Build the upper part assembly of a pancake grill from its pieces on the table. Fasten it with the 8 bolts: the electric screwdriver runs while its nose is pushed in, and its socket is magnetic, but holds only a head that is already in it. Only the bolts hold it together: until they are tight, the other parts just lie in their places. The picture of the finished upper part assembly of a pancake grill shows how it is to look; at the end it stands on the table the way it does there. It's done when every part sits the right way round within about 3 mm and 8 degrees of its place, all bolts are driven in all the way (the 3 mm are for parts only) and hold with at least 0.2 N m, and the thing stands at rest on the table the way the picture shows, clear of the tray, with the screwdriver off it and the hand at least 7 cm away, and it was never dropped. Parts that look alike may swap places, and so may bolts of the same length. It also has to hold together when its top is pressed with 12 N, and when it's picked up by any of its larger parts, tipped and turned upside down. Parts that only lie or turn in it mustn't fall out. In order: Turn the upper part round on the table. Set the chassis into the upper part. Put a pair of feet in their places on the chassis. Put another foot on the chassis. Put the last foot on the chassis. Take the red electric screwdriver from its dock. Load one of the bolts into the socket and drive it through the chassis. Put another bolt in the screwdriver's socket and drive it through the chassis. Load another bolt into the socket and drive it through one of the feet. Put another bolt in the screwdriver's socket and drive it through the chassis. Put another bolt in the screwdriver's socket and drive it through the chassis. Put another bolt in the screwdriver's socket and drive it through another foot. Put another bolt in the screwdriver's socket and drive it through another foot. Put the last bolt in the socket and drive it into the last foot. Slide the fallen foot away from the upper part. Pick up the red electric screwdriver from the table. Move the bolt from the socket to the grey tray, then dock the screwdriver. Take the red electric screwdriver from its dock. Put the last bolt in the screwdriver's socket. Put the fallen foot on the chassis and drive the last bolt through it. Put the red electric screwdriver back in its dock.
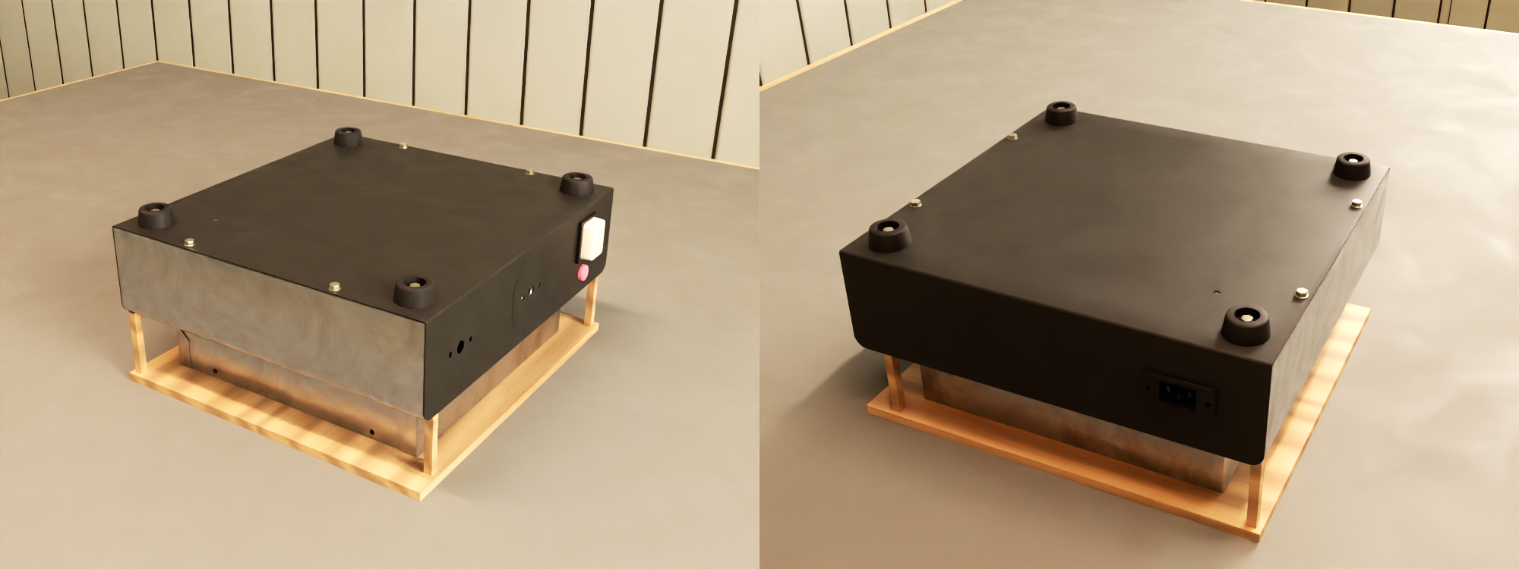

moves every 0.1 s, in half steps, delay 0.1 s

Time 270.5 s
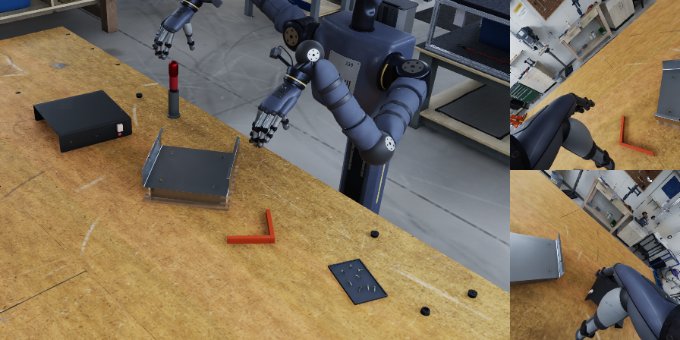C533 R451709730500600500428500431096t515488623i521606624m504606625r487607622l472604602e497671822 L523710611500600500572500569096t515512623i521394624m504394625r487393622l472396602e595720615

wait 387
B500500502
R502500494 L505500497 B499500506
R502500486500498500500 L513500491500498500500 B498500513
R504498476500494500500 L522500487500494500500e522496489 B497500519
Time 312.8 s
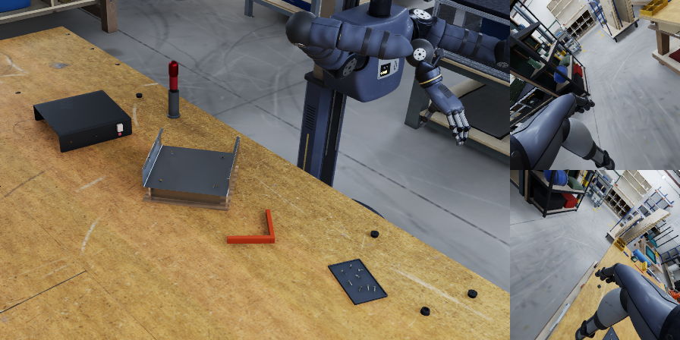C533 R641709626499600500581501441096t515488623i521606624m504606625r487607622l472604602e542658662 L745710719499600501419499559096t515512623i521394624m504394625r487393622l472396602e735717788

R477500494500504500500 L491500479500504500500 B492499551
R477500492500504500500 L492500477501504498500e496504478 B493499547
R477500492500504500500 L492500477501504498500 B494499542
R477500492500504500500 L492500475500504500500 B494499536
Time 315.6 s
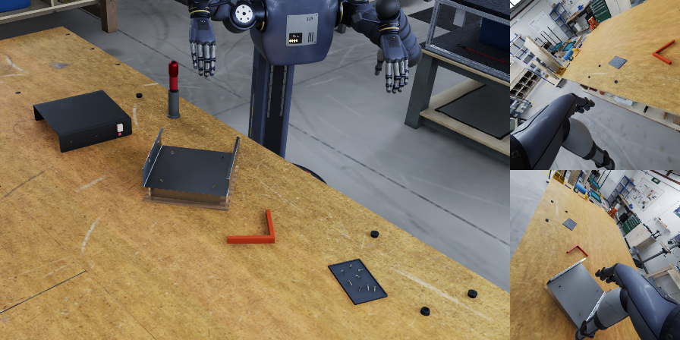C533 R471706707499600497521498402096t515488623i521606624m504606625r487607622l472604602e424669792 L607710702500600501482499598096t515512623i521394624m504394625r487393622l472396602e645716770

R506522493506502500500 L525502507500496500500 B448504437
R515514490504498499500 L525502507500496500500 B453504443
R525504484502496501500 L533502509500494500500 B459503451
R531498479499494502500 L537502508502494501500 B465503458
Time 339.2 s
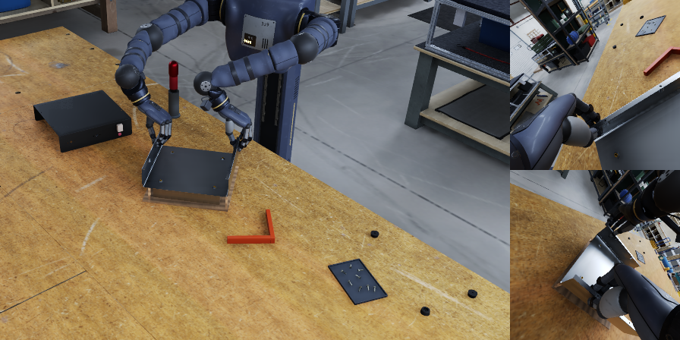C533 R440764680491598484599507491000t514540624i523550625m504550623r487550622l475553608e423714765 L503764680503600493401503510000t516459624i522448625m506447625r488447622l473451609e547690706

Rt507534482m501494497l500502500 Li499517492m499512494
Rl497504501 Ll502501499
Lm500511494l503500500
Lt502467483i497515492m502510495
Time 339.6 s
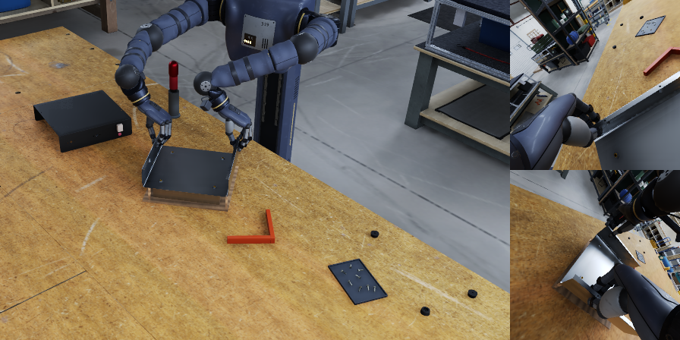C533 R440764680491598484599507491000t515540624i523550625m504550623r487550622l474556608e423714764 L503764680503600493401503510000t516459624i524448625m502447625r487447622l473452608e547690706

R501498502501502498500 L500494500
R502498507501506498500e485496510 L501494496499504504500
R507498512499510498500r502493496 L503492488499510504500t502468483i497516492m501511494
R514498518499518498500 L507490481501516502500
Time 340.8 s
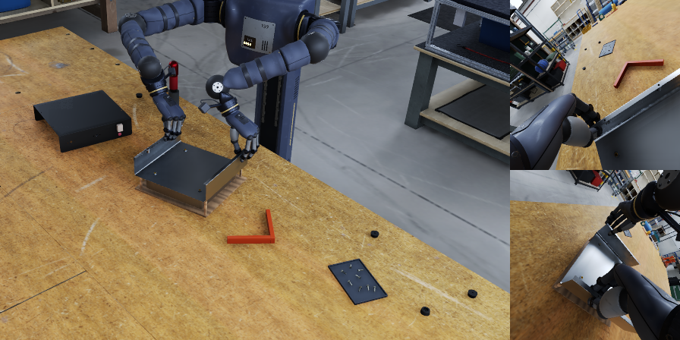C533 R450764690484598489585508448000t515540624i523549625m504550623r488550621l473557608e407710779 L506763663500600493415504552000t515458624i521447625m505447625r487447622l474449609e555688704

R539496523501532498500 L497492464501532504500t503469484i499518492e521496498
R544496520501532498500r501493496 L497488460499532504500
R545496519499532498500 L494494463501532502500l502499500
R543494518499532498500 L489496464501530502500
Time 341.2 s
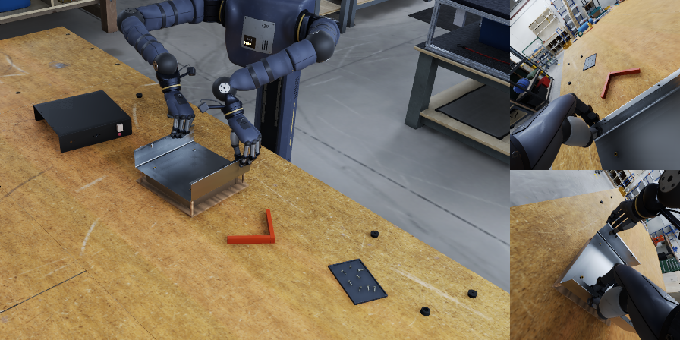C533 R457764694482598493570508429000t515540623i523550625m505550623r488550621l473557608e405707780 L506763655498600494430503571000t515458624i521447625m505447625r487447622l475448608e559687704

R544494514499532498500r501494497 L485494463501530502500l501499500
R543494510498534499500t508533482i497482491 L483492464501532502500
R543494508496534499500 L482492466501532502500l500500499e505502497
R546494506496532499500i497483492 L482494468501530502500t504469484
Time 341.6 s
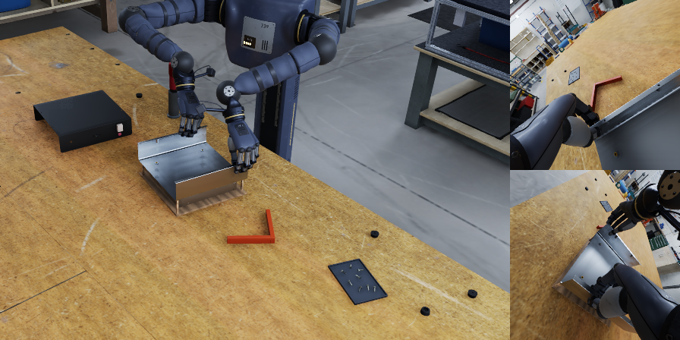C533 R465764696481598497551507414000t515540623i521550625m505550623r488550621l473557608e407704778 L503763646497600495449503586000t515458624i521447625m505447625r487447622l475446608e561689703

R546494504498532499500i499484492 L479494469501530502500t504468484i499518491m500512494l498497501
R546494500498532499500 L476494468501532502500
R546492498498532499500i498483492 L473492470501532502500l498497501
R545494496498534499500 L472492474501530502500m499513493l499500500
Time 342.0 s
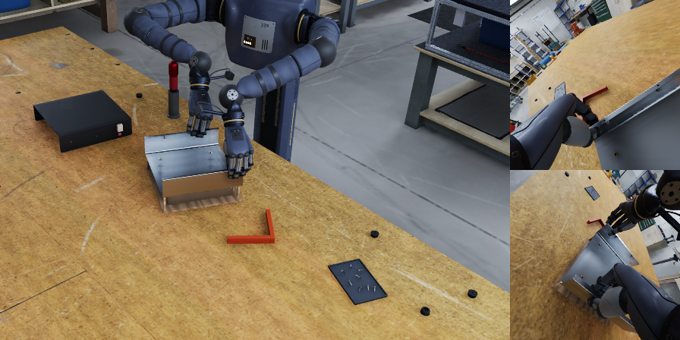C533 R473763696481598501530507405000t515540623i522550625m505550624r488551621l473557608e413703772 L498763638496600495471503596000t514458624i518447625m506447625r487448621l474444609e561690703

R543494493498534499500 L471492477501530502500i502517492r502508496e490510499
R542494491498532499500i499483492 L468492479503532503500t505468483
R543494487498532499500m500492495 L465494482503532503500m497513493
R542494484498534499500 L463494484502532501500m497514492r501507497
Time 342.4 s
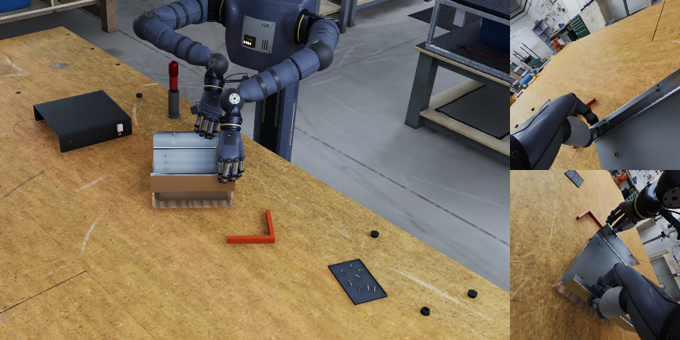C533 R481763694482598506506507400000t515541623i521550625m505551624r488551621l473557608e422703765 L492762632494600497494503600000t515459624i518448624m508447625r488448621l473444609e559693703

R538494483496532499500 L462494486502530501500
R535494487496528501500e549496472 L467496491504526501500t506468484m500512494
R530496490498524501500t508533482 L472494496504522501500
R523494492498516499500m499491495r500493496 L480494499501514502500
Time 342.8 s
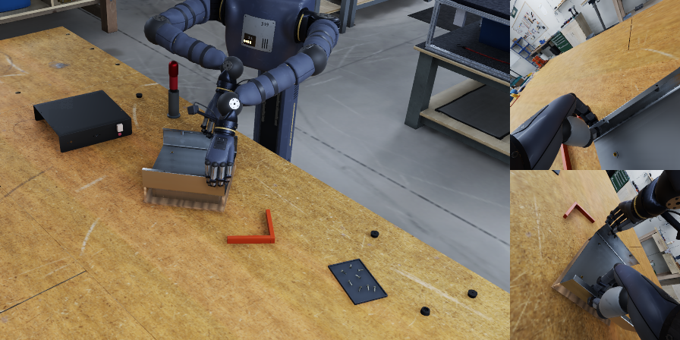C533 R488763691484598509484506401000t515540623i522550625m506551623r488551621l473557608e432704759 L484762628494600498516503599000t514458624i517447625m505447625r487448621l473444609e555697703

R516496496498510499500 L489498501502508501500i502518491m499513493
hold
R506498502t505521491i498490496m501495497r501496498 L498496506t503480492i501511495m500508496r501504498
Rt501504499i500498500m501499500r501499500 Lt500496499i499502499m504501500r500501500
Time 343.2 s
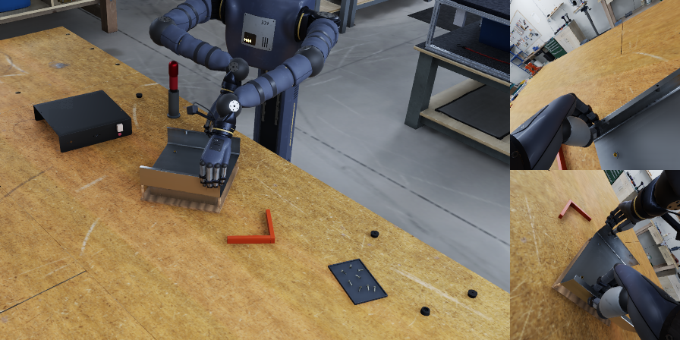C533 R489763690484598510478506403000t515540623i521550625m504550623r487551621l473557608e436704757 L482763627494600498522503597000t514459624i520447625m501448625r487448621l473444609e553699703

Rt501499500i501501500m500501500r500501500l500501500 L500496506504498501500t500501500i498499500m504499500r500499500l500499500
Rt501498500i501503500m500502500r500502500l500503500 L498496506t500502500i498498500m502498500r500498500l500497500
Rt501497500i500501499m500504500r500504500l500504500 Lt500502499i498497499m501497499r500496500l500495500
Rt501495499i500506498m500507500r500504499l500507500 Lt500504499i499494500m501493500r500495500l500493500
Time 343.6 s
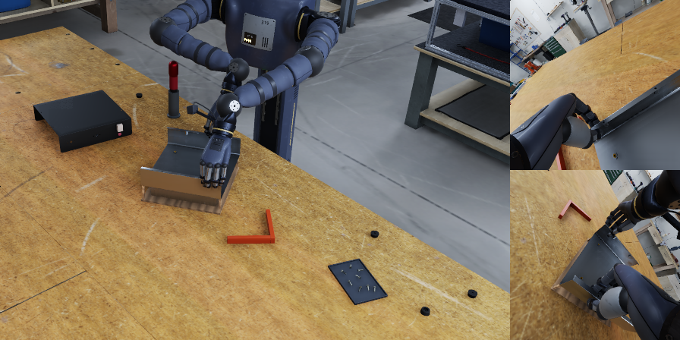C533 R490764690485598509478506403001t515537624i522554627m504553624r487553621l473559608e437704756 L482762628493600499522502598003t514463625i518445625m506445626r487445622l473442609e553699703

Rt500485500i500517498m501516501r501515500l499514501 Lt501515499i500487500m500487499r500484500l500491501
Rt500479500i499526496m500528500r500523500l500519501 Lt501524500i501483501m500479500r500481500l499482501
Rt500480501i499521499m500523500r500521501l499518501 Lt501521501i501479501m499484500r500478500l499483501
Ri499513500m499514500l501509500 Lm499489500l500485499
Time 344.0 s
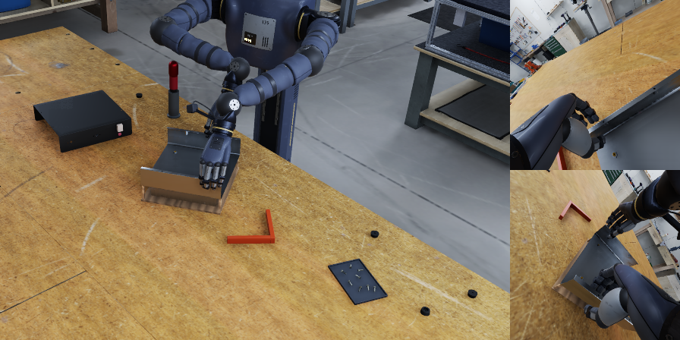C533 R490763690484598509478505403039t515521624i522574624m505575625r488572621l472576610e437704756 L482762628493600500522502598036t515480624i518430625m506427626r487428622l472427610e552699703

R500500500i500505501m499503501r500507500l501505499 Li501491500m499494500l501492499
Ri500502501 Li502497500m499496500
Li502499500
Rr500501500
hold
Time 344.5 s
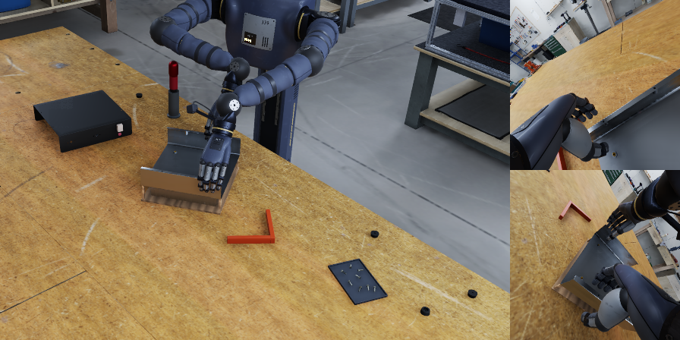C533 R490763690484598509478505403055t515512625i521582625m504582625r488582622l473584609e437704756 L482762628493600500522502598055t515488625i521418626m504418626r487417622l473416609e552699703

hold
R500496500 L499496502
R500490500 L499490502
R500478500 L500478500
R502464501 L501466498
R502454501 L501456498
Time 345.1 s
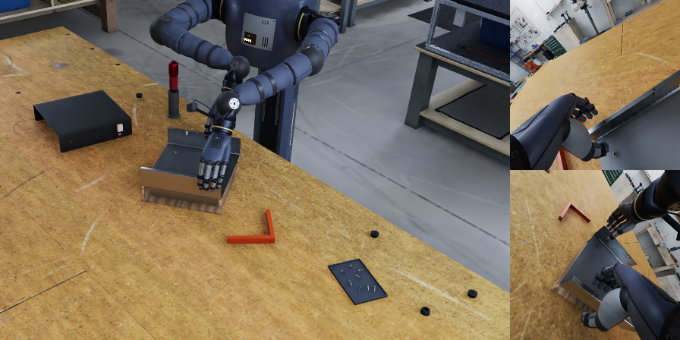C533 R490761690484598509478505403055t515512625i521582625m504582625r488582622l473584609e437703756 L482760628493600500521502598055t515488625i521418626m504418626r487417622l473416609e553698703

R500452500e501470502 L500454500
R500458500 L499458502e501482504
R500468500 L499468502
R498478501 L500476500
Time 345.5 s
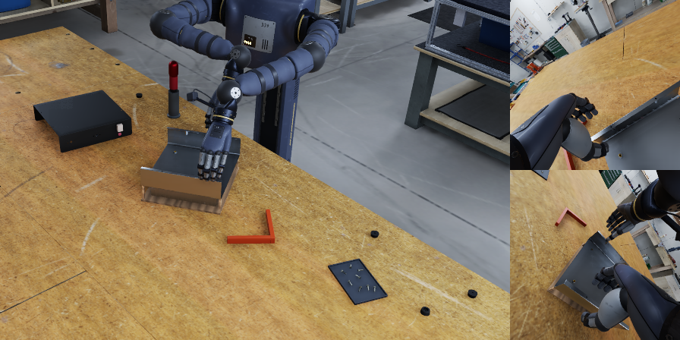C533 R490752690484598509478505403055t515512625i521582625m504582625r488582622l473584609e437698757 L482752628493600500521502598055t515488625i521418626m504418626r487417622l473416609e553695704

R498492501
R500498500
hold
hold
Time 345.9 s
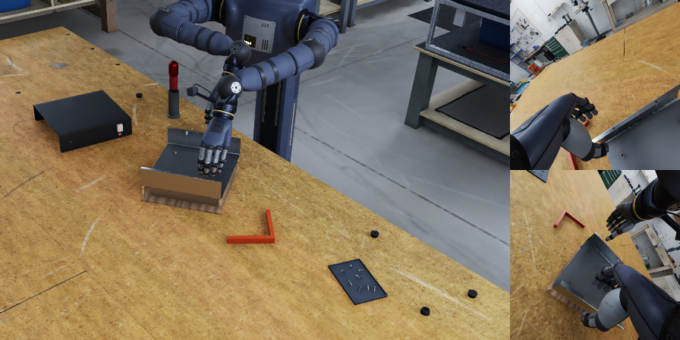C533 R490749690484598509478505403055t515512625i521582625m504582625r488582622l473584609e437696757 L482749628493600500522502598055t515488625i521418626m504418626r487417622l473416609e553693704

hold
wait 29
B500500499
R496500501500502500500 L493500502 B500500493
R484500504500504500500 L478500506500504500500 B500500483
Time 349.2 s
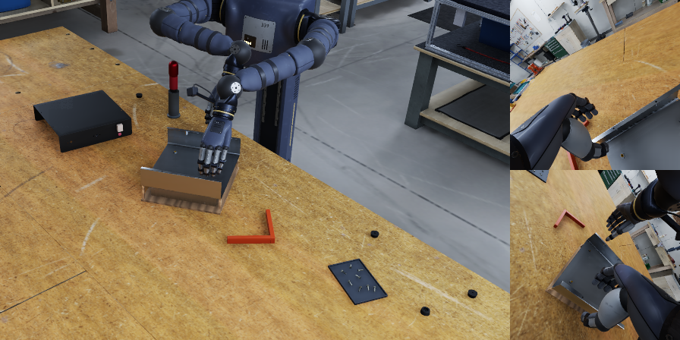C533 R490749690484598509478505403055t515512625i521582625m504582625r488582622l473584609e437696757 L482749628493600500522502598055t515488625i521418626m504418626r487417622l473416609e553693704

R468500510500506500500 L453500512500508500500 B500500470
R454500516500508500500 L435500519501510498500 B500500459
R451500520500510500500 L429500526499510498500 B500500449
R455498521500510500500 L436498528498508499500 B500500441
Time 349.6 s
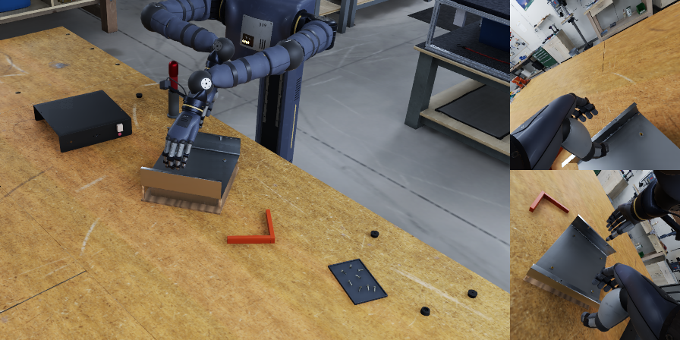C533 R471749697486598511464505407055t515512625i521582625m504582625r488582622l473584609e428696767 L453749637493600502536501593055t515488625i521418626m504418626r487417622l473416609e536695705

R463498521500508500500 L447498527499508502500 B500500434
R471498521500508500500e478494519 L456498525500508500500 B500500428
R474500518500508500500 L462498525498506499500 B500500423
R479500517 L469500523498504499500 B500500421
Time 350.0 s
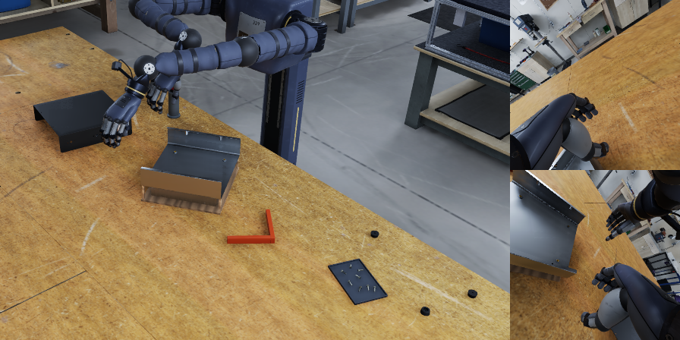C533 R440749717489598515440505420055t515512625i521582625m504582625r488582622l473584609e414696792 L407749663494600503559501580055t515488625i521418626m504418626r487417622l473416609e503699713

R488500513500502500500 L481500516500504500500 B500500421
R496498507500502500500 L492498508 B500500422
R502498501 L500498500499500502500 B500500425
R506498493500498500500 L508500494499498502500 B500500429
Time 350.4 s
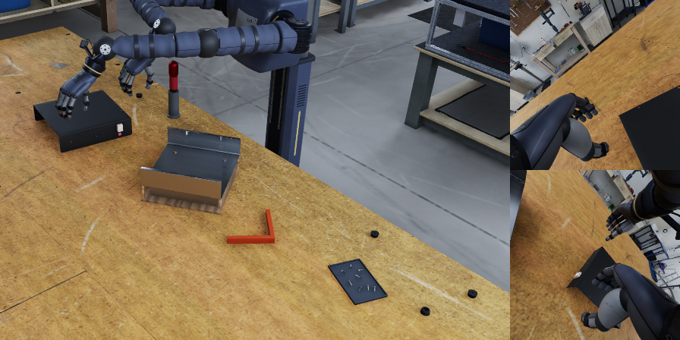C533 R415749743493598517422505438055t515512625i521582625m504582625r488582622l473584609e408696823 L370749700495600504578501563055t515488625i521418626m504418626r487417622l473416609e474700729

R510500486 L514498481500496500500 B500500436
R514500479500496500500 L519498470500496500500 B500500444
R518500472500494500500 L525498461500494500500 B500500454
R520500466500492500500 L530500450500492500500 B500500464
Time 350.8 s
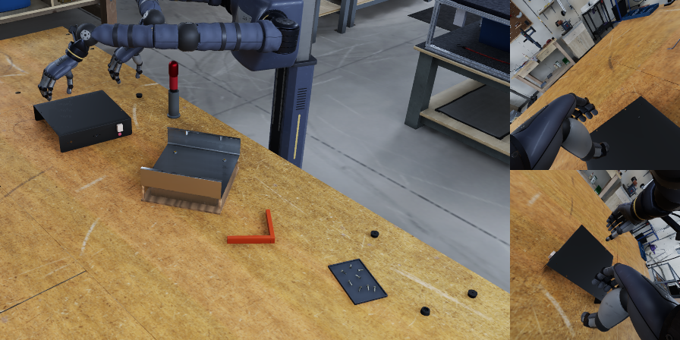C533 R404749762496598517413505451055t515512625i521582625m504582625r488582622l473584609e411696844 L353749726496600505587502550055t515488625i521418626m504418626r487417622l473416609e458699736

R521500460502490501500 L532500444502492501500e528480443 B500500475
R522500456500490500500e512494464 L533500441502490501500 B500500486
R522498456500490500500 L534498437500490500500
R519498462500492500500 L534500443500490500500
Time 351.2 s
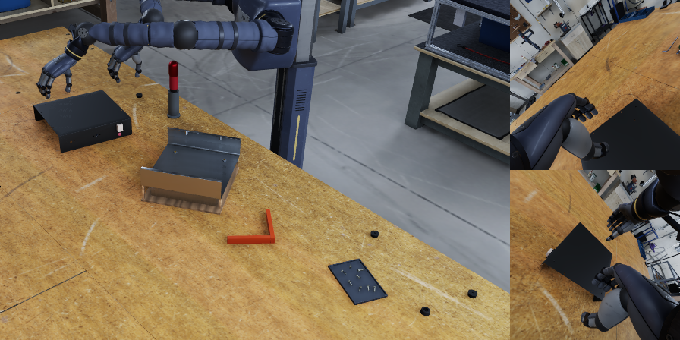C533 R404749762497598518413506451055t515512625i521582625m504582625r488582622l473584609e414696846 L353749726495600505587502550055t515488625i521418626m504418626r487417622l473416609e456695729

R516500471500494500500 L526500459
R511500482500496500500 L515500477500496500500
hold
hold
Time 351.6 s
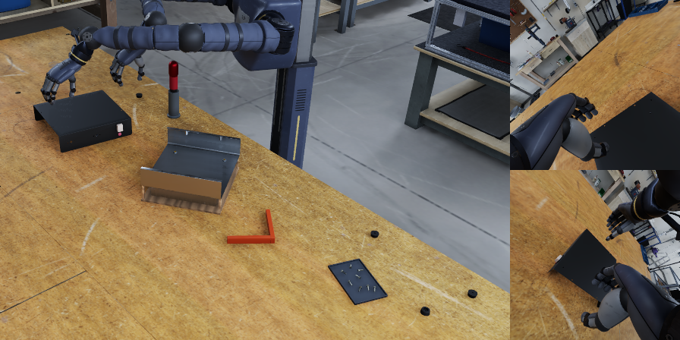C533 R407749756496598518415506447055t515512625i521582625m504582625r488582622l473584609e416696841 L358749717495600505584502554055t515488625i521418626m504418626r487417622l473416609e461693721

R499500502
hold
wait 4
R498500501498502499500t500499500i500501500m500501500r500501500l500501500 L502500501500498500500t500501500i500499500m500499500r500499500l500499500
R494500500496504499500 L502500499502494499500
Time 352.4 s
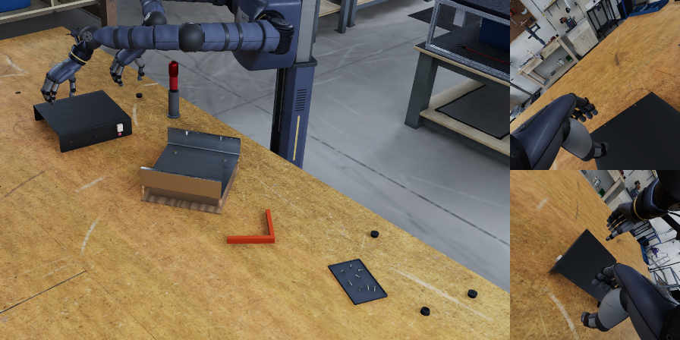C533 R407749756496598518415506447055t515512625i521582625m504582625r488582622l473584609e416696841 L358749718495600504584502554055t515488625i521418626m504418626r487417622l473416609e461693721

R487502503492510498500t500496500i500504500m500504500r500504500l500502501 L505502497506488500500t500504500i500496500m500496500r500496500l500498501
R478504504487516496500r500504500 L508504500509482498500
R471506507483520493500t500493500i500507500m500507500r500507500l500504500 L511506497511476497500t500507500i500493500m500493500r500493500l501496500
R467506507479524492500 L513506497514470495500l500495498
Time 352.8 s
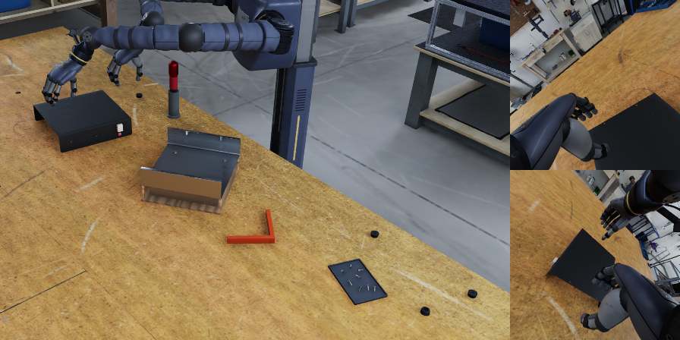C533 R404750756499599512412504453061t515509625i521585625m504585625r487585622l472587610e416698843 L359749717495600508579499561061t515491625i521415626m504415626r487414622l472413610e461693721

R463508506477526494500t500493500i500507500m500507500r500507500l500507497 L515508498516468496500t500508500i500492500m500493500r500493500l500492497
R463508506475528493500t500494500i500505500m500505500r500506500l500506498 L515508498516468496500m500495500
R463508506475528491500t500492500i500507500m500507500r500507500l500508497 L516508496516466496500t500508500i500492500m500492500r501493500l500493497
R463508506477528492500t500494500i500506500m500506500r500506500 L515506498516466496500i500495500l499494497
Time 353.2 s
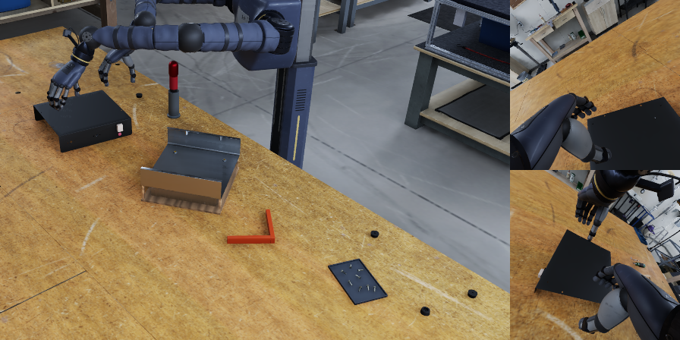C533 R397751757505600495405503470077t515501625i521593626m504593625r487593622l473592608e413702848 L362751717495598518563489577078t515500625i521407626m504407626r487407622l473407608e461694721

R464508509477528494500t500493500i500507500m500507500r500507500l499507497 L515506498514466495500t500507499i500495500m500492499r500492500l499493497
R465508507477528494500t500495499m500506500r500506500l500505498e496516524 L516506496514468495500i500496500
R465508507477526494500t500494499i500505499m500507500r500507500l500505497 L518506497516468496500t500506499i500494499m500494500r500493500l499493497
R464508504477526494500 L518506497516466496500l500495497
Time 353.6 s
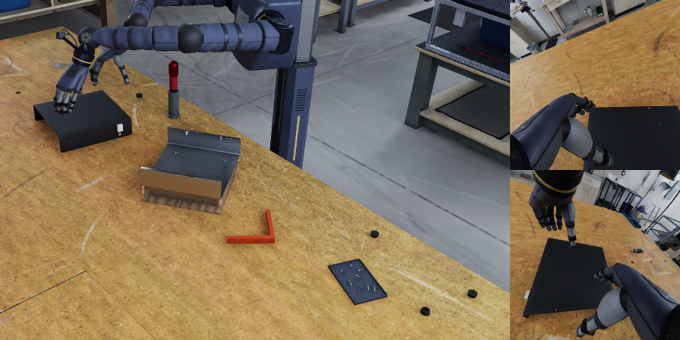C533 R389753757508597477401505489094t515492624i521602625m504601625r487602622l472601604e412707853 L365752717492596527542479588093t515507624i521399626m504399625r487398622l472401605e460694722

R465510505477528492500t500496499i500504499l500503498 L518510497516466496500t500503499i500497499m500496500r500497499l500496498
R465510505475528491500l500501500 L515508498516468496500
R465510505475528493500 L517508498516468496500r500499500
R467510506477528494500 L517508498516468496500
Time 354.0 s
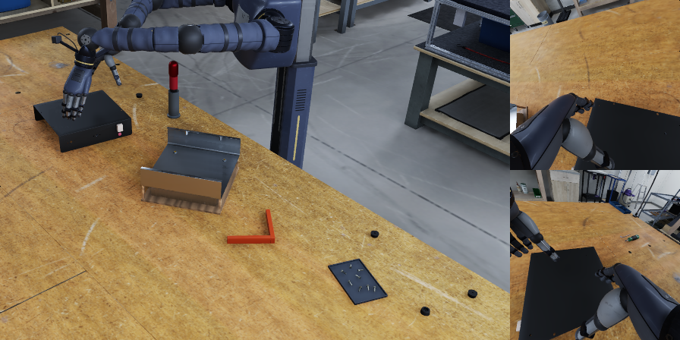C533 R381755758507591459401511508096t515488623i521606624m504606625r487607622l472604602e412712857 L368754717486593535518467593096t515511623i521395624m504394625r487394621l472397603e461695721

R467508507477528494500l500501500 L517508498516468496500
R467508506477526494500e499518512 L517506498516468496500e502500501
R465510505477526494500 L518506497516468496500
R465508505477528492500 L517506498516466496500
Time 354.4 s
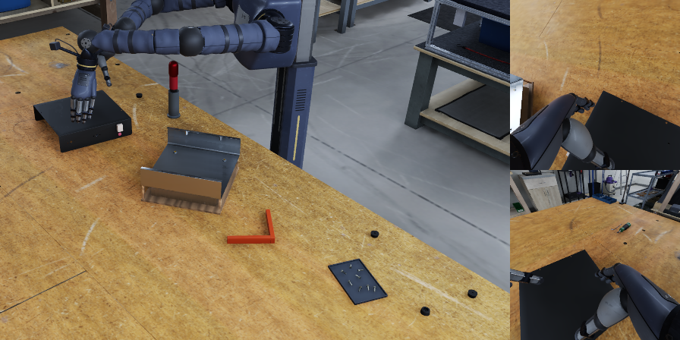C533 R374756758501582442405519525096t515487623i521605624m504606625r487607622l472604602e412717859 L371756717479588542495456590096t515512623i521395624m504394625r488393622l472396602e461696720

R464506503475528493500 L517506498516466494500
R466512503475528493500 L519508497516468494500
R465510505477528494500 L518508497516468496500
R466510503477526492500 L517508498514468495500
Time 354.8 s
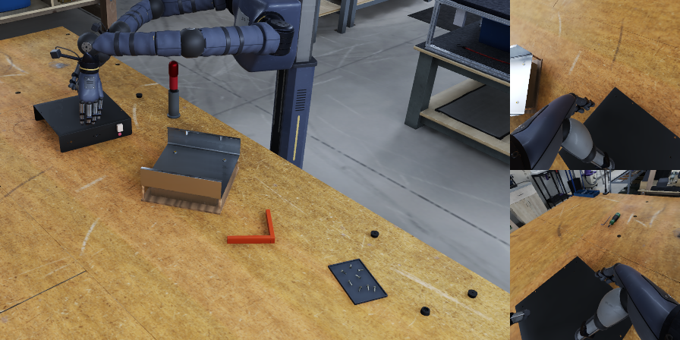C533 R366758758492570429413530539096t515487623i521605624m504606625r487607622l472603603e412722860 L375757716471584546472447580096t515512623i521395624m504394625r488393622l472396602e462697718

R470508502479524492500e505512497 L516508500514470495500
R476506504483520495500 L515508500513472497500
R485504502488514497500 L513506499511478499500
R490504499492510498500 L509504498507486498500
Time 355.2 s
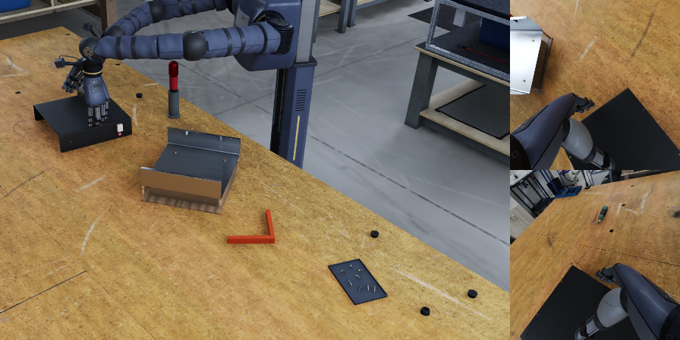C533 R359759759483560422423541549096t515487623i521605624m504606625r487607622l472603603e413725860 L378758716463580547453440565096t515512623i521395624m504394625r488393622l472396602e464698715

R494500498 L504500499504492499500
hold
hold
hold
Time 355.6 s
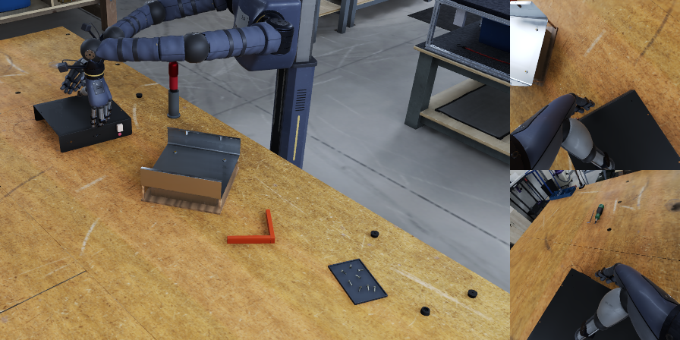C533 R357760759480557420426544550096t515487623i521605624m504606625r487607622l472603603e414726859 L379759716459579547448438559096t515512623i521395624m504394625r488393622l472396602e465699714

L500500500
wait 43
R500504500 L500504500
R502512501 L500510500
R502524501 L500522500
